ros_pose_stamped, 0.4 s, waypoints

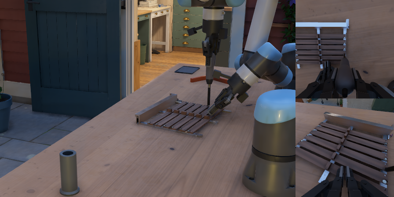R 307 1 39, 63 18 -76, 26 -97 -1, 6. L 352 -98 195, 0 0 -100, -14 -99 0, 34. Camera 13 1418 513, 35 -89 -29, -93 -37 1
right_pose: {position: {x: 0.3072, y: 0.0012, z: 0.0385}, orientation: {x: -0.930, y: -0.121, z: -0.343, w: 0.050}}
right_gripper: {position: 0.0059}
left_pose: {position: {x: 0.3516, y: -0.0979, z: 0.1952}, orientation: {x: -0.997, y: 0.072, z: 0.001, w: 0.001}}
left_gripper: {position: 0.0337}

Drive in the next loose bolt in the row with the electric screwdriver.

right_pose: {position: {x: 0.3076, y: 0.0009, z: 0.0356}, orientation: {x: -0.931, y: -0.121, z: -0.341, w: 0.050}}
right_gripper: {position: 0.0080}
left_pose: {position: {x: 0.3534, y: -0.0992, z: 0.1947}, orientation: {x: -0.997, y: 0.072, z: 0.003, w: 0.003}}
left_gripper: {position: 0.0240}
